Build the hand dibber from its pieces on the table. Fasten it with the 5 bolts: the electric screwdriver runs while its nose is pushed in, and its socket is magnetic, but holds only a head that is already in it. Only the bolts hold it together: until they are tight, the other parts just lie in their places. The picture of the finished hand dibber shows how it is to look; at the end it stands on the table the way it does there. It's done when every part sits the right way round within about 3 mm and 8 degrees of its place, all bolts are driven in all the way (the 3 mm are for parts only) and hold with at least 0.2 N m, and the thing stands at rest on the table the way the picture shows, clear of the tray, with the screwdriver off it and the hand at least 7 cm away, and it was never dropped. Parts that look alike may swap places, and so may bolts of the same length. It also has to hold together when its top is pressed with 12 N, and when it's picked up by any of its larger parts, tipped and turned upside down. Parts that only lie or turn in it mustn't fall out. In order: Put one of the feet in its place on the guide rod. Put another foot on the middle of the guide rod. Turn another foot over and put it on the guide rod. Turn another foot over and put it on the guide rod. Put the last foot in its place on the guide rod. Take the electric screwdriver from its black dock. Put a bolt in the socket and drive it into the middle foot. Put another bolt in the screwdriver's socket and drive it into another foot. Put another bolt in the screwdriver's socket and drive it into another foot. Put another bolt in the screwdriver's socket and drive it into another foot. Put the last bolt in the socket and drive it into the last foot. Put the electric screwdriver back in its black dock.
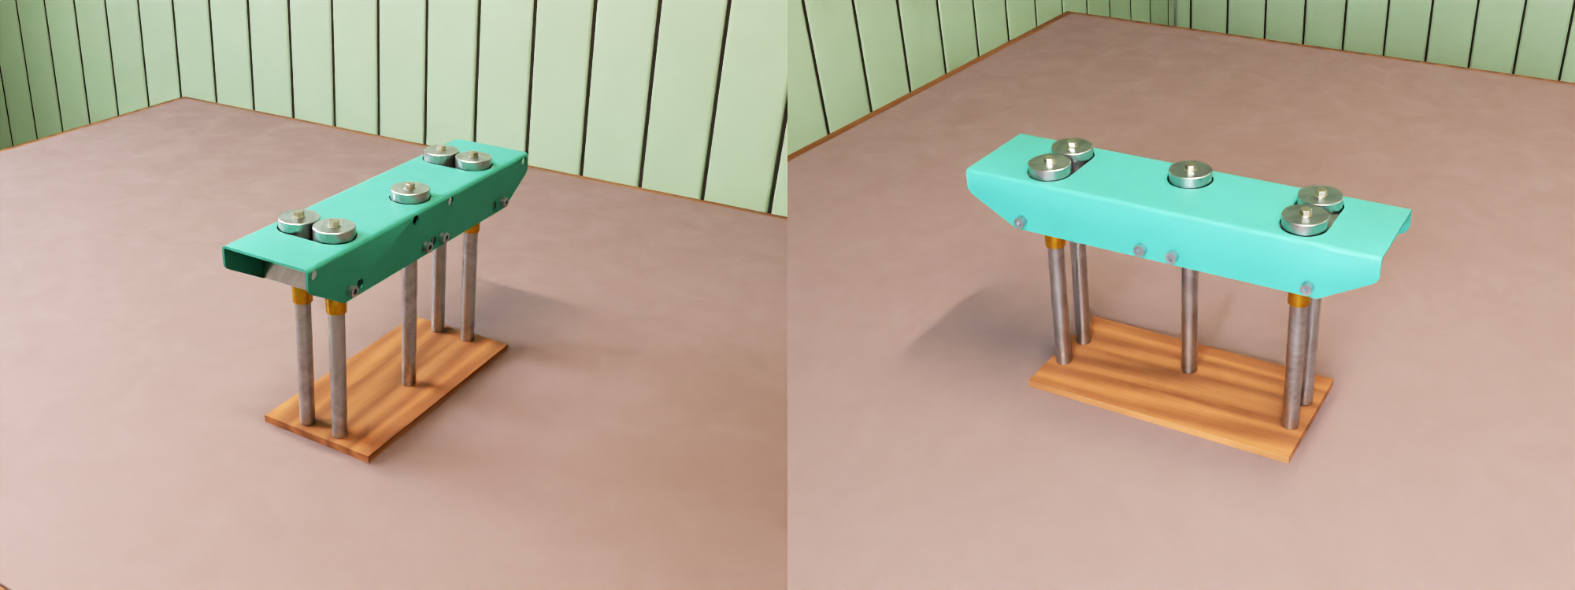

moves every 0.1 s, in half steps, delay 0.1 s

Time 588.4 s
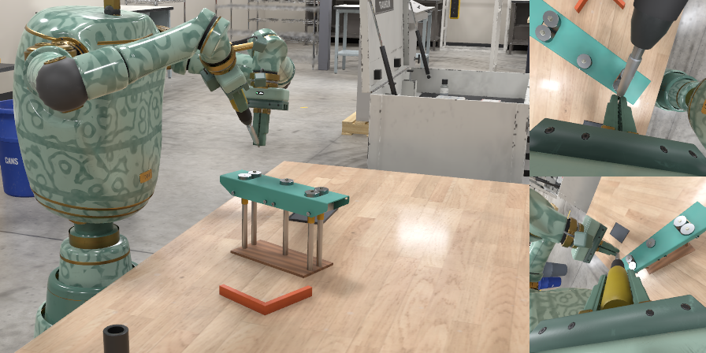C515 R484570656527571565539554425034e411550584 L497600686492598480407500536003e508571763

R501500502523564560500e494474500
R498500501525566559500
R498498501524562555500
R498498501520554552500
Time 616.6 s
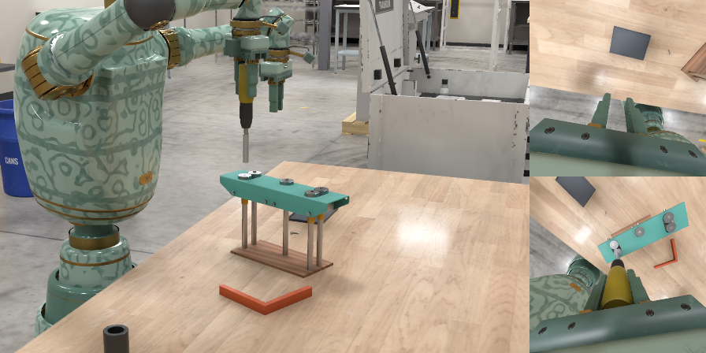C515 R488569675501600500554500416034e445518618 L509594758500600501457501410026e489550825

L511556442499574498500
L511562435499582498500
L510562434499584498500
L512562431500586500500
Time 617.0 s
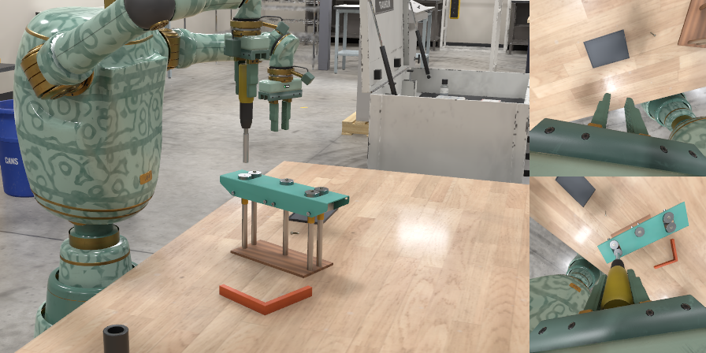C515 R488569675501600500554500416034e445518618 L512606746500600501417500444026e497558816

L516560431500586500500
L518560431497584499500
L515562430497586499500
L513564430497586499500
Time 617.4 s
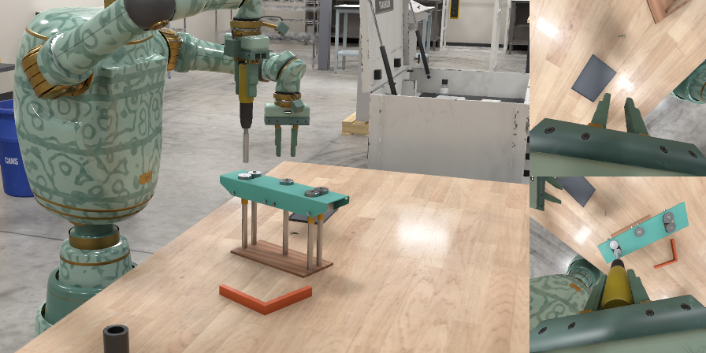C515 R488569675501600500554500416034e445518618 L516619732499600501400499504026e503570801

L513562430499586498500
L512562433499586496500e494568431
L514564432497586497500
L512566437497580499500
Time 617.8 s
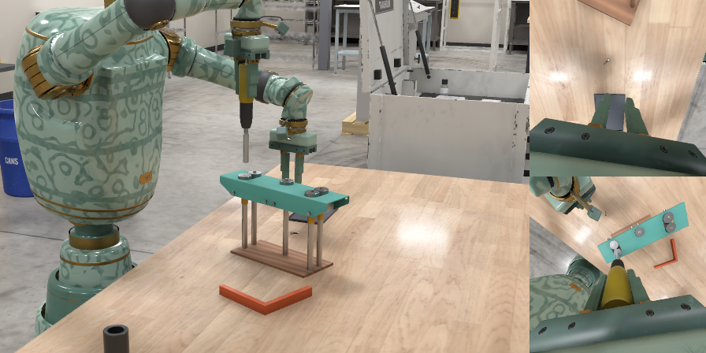C515 R488569675501600500554500416034e445518618 L519633717499600501423499563026e504583786

L511560446499568498500
L506554461499550498500
L505546479499528496500
L502532493499512496500
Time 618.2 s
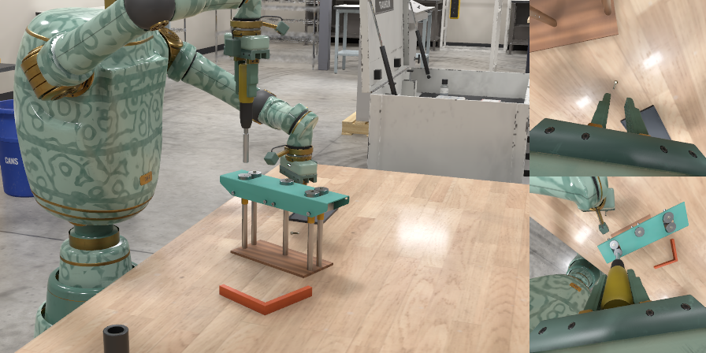C515 R488569675501600500554500416034e445518618 L522647705499600501464499593026e501594773

L501518497
hold
L500500500
hold
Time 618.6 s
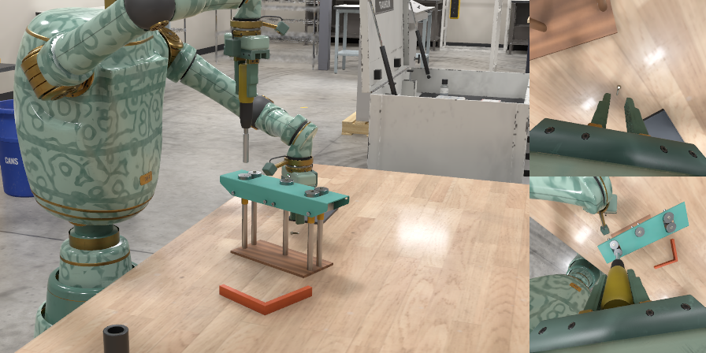C515 R488569675501600500554500416034e445518618 L522652703500600501469499595026e499596772

hold
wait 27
L500500500500500500488
L500504500
L498510501
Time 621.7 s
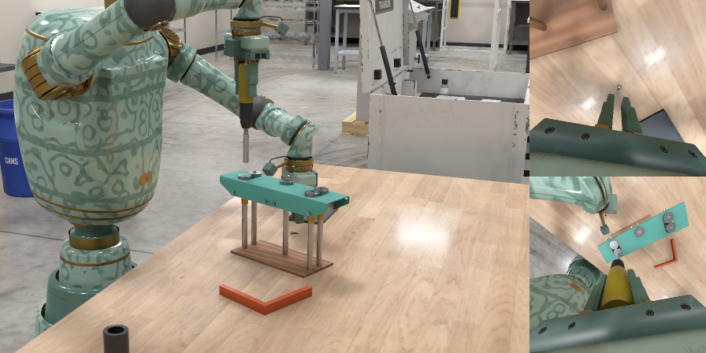C515 R488569675501600500554500416034e445518618 L523652703500600500469500595014e499597772

L498522501500498500500
L498530501
L498530501
L498522501
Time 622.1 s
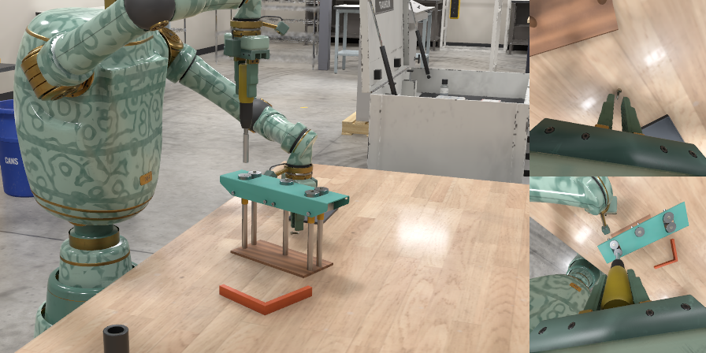C515 R488569675501600500554500416034e445518618 L522657704500600501468499595014e498599771

L498514501
L500506500
L500502500
hold
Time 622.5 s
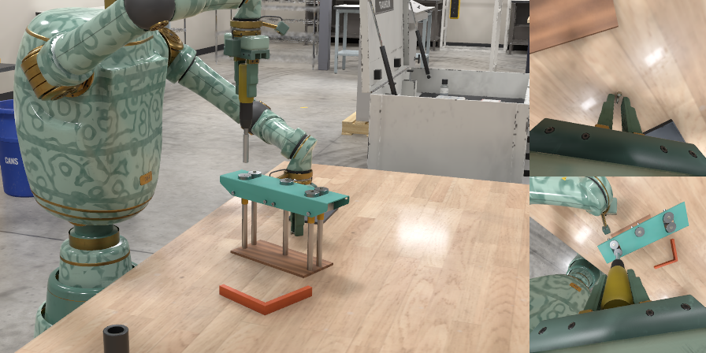C515 R488569675501600500554500416034e445518618 L522660704500600501468500595014e497600771

L500500500500500500486
hold
hold
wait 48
R499498496502502499500 L498498501
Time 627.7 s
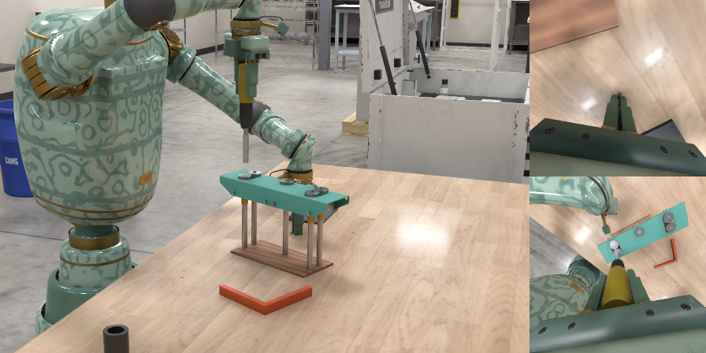C515 R488569675501600500554500416034e445518618 L522660703500600500468500595003e497600771

R499496492507508497500 L498492501
R495494476521520494500 L497478499498498501500
R493490460537532490500 L497460497496496501500
R490488446550544491500 L491440493493488503500
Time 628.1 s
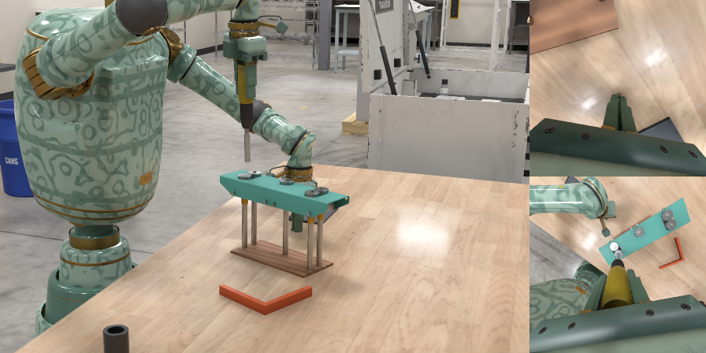C515 R488569672505599511545508411034e441520613 L522657703500600499467501594003e497599771

R488486438562552493500 L485424489486478508500
R488486438566550498500 L476412482479470513500
R489484440563546503500 L469406476476462516500
R494490453552536506500 L466406473476460520500
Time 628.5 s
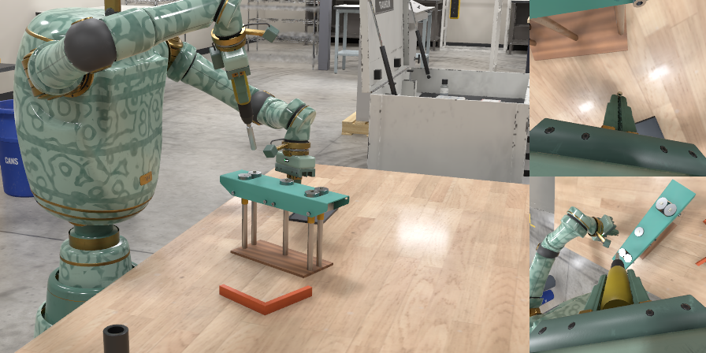C515 R486567661518587546516543411034e422534591 L519643701496599489453508588003e500594776

R496496469536522505500 L463406472475460523500
R500500485520512503500 L460404470473458525500e508480516
R501500497507504502500 L460406469476460527500
L452412465478462530500
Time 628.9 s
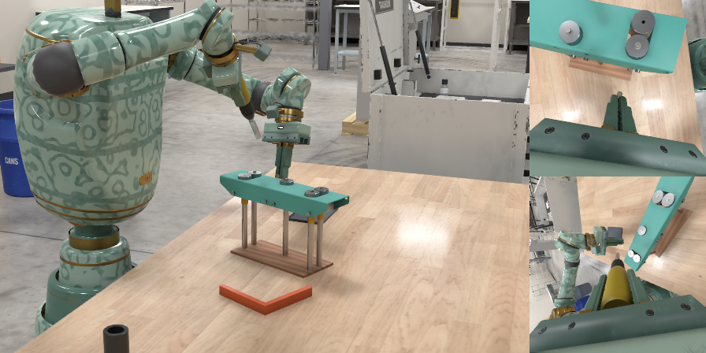C515 R486566653527571565498568426034e410544584 L510620694487593466424513564003e503588780

R499498503502500499500 L446420461478464530500
L449434462481468527500
L457448467484476524500
R498498501500500500500 L472466479490486517500
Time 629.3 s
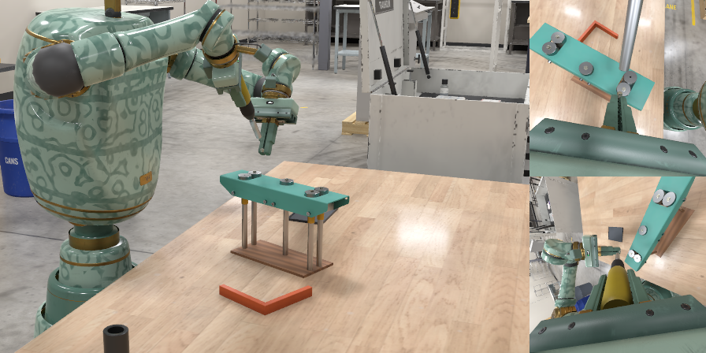C515 R486566653527571565498568427034e410544584 L499605686480583448409504541003e504585781

L485482489495494509500
hold
hold
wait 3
L498498501500498500500
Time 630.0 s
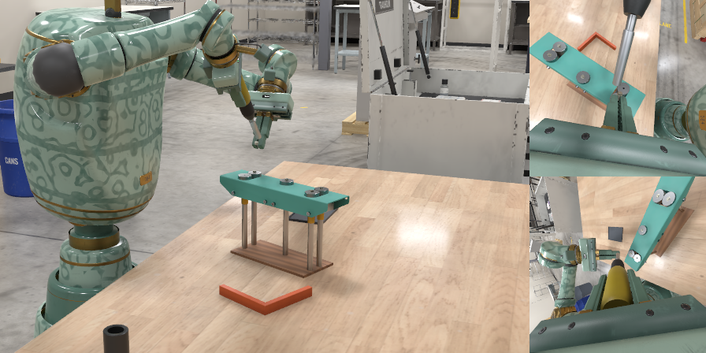C515 R486566653527571565498568427034e410544584 L496601684478580444407500537003e505585780

hold
hold
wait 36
R494500502
R490506506
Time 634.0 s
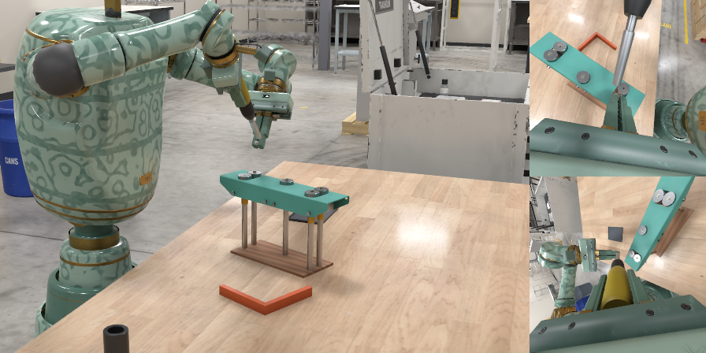C515 R486566653527571565498568427034e410544584 L496601684478580444407500536003e505585780

R488508509
R490508508
R496506506
R500504504
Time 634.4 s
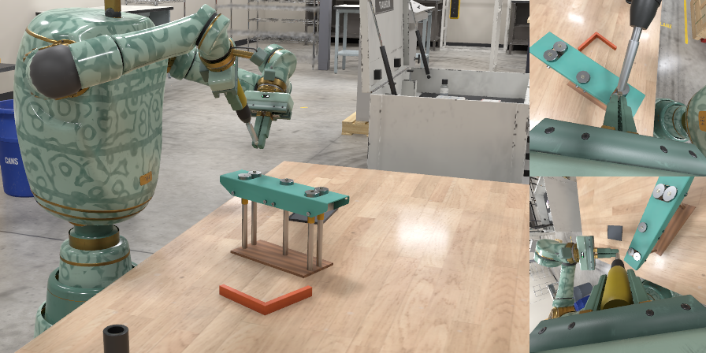C515 R484568655527571565498568427034e409545584 L496601684478580444407500536003e505585780

R500502504496488489500
R500502504490472476500
R500500504487460462500
R499500503484454455500e502510499
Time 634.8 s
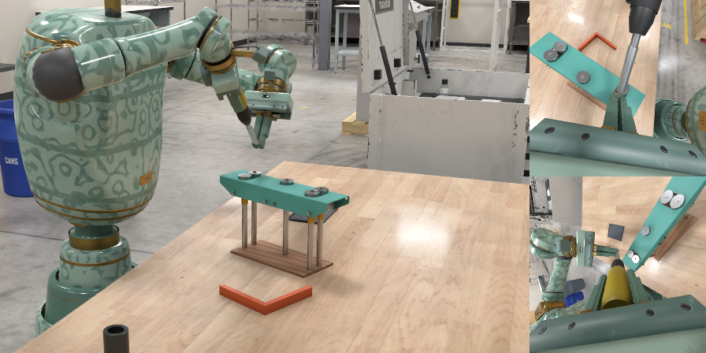C515 R484570655526571565516564424034e410546584 L496601684478580444407500536003e505585780

R499498503484456459500
R499498503488466470500
R499498503499498498500
R498500501512532530500 L498498501
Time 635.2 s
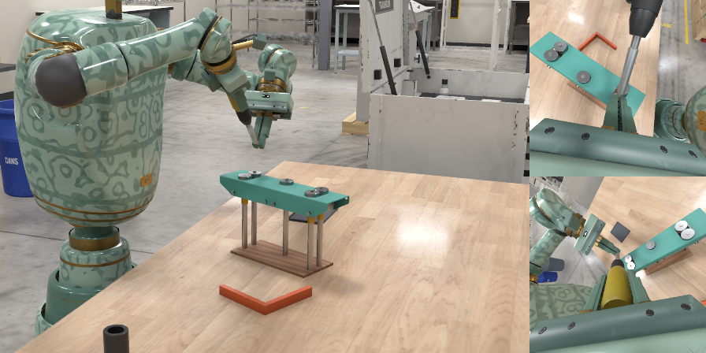C515 R484570656526571566551548428034e411548584 L497601684478580444407500536003e505585780

R498498501519554548500
R500500500522562556500
R500500500523564560500
R498500501525564559500
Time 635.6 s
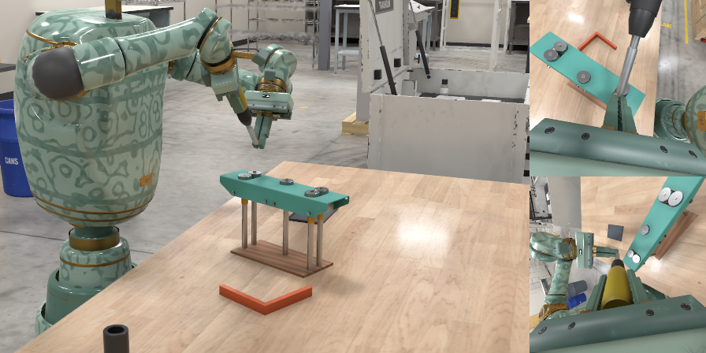C515 R484570656526571565499568426034e410545584 L497601684478580444407500536003e505585780

R499500503524560555500
R499500503520554550500
R499500503507518517500
R500500504490474476500e503502501
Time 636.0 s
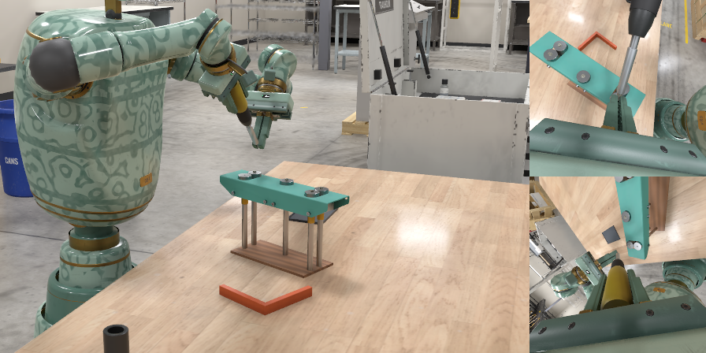C515 R485569656526571565446567449034e409542584 L497601684478580444407500536003e505585780

R499498503481448452500 Le494504496
R500498504477438442500
R500502504476434439500
R500500504476432439500
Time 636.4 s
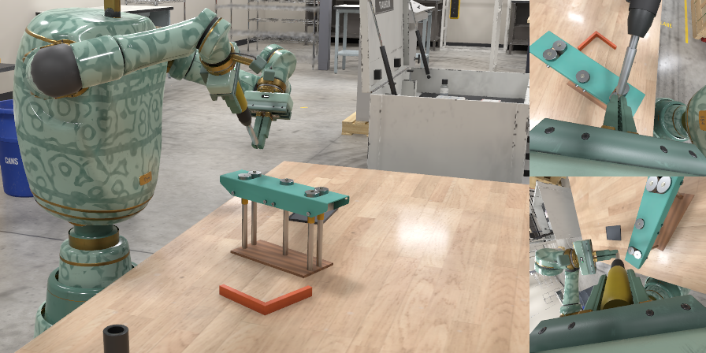C515 R484570656527571565495568427034e409544584 L496601684478580445407500536003e504586780

R498500505477436442500
R497500503480442448500e504514500
R499500503489464466500
R499502503496484484500
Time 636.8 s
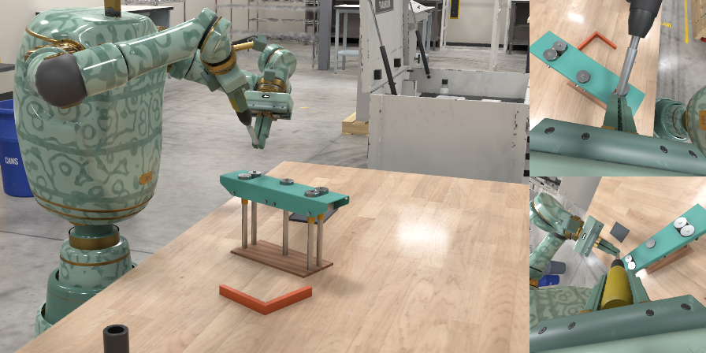C515 R484570656527571565551547428034e411548584 L496601684478580445407500536003e504586780

hold
R500500504
hold
hold
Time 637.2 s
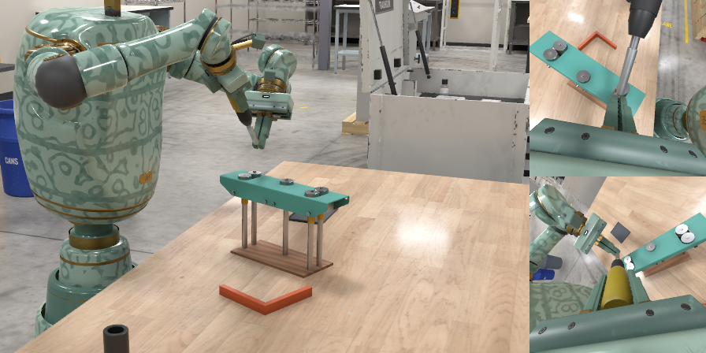C515 R484570656527571566555545429034e411549584 L496601684478580445407500536003e504586780

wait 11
R499500503
R497496499
R497494497
hold
R498496501501504504500
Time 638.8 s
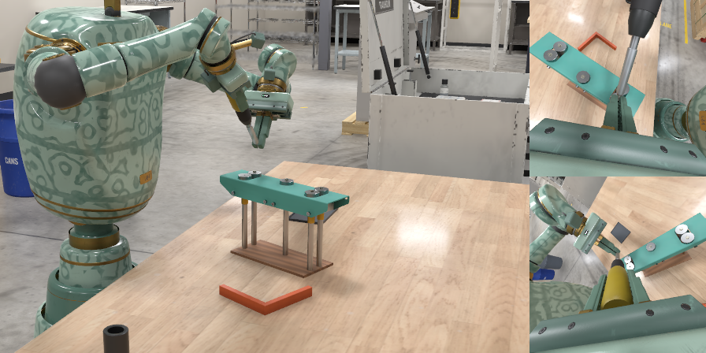C515 R484570655527570566555545429034e410549584 L496601684478580444407500536003e504586780

R500498500508522520500
R500500500515542539500
R500500500520554552500
R499500503523562558500
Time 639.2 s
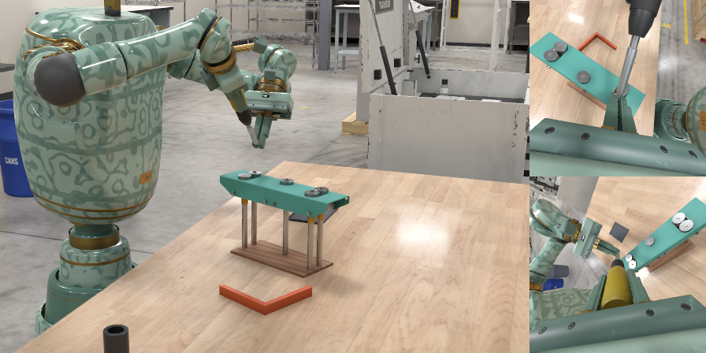C515 R484570655527571565535556425034e410547584 L496601684478580444407500536003e504586780

R499500503523564558500
R498500501523564560500
R498500501522560556500
R499500503517546543500e496478501
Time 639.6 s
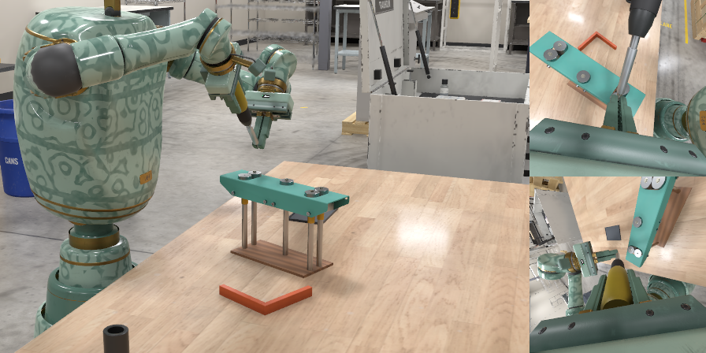C515 R485570656526571565471570435034e409544584 L496601684478580444407500536003e504586780

R499500503503508507500
R499500503488468470500
R499498503480444448500
R500498504477436442500
